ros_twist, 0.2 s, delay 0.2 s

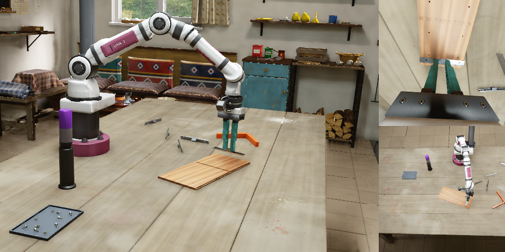R 494 72 812, 0 -1 -100, -94 34 0, 17. Camera 752 -1339 1242, -26 93 -25, 96 28 4

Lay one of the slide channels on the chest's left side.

twist: {linear: {x: 0.000, y: 0.000, z: 0.000}, angular: {x: 0.00, y: 0.00, z: 0.00}}
gripper: {position: 0.000}
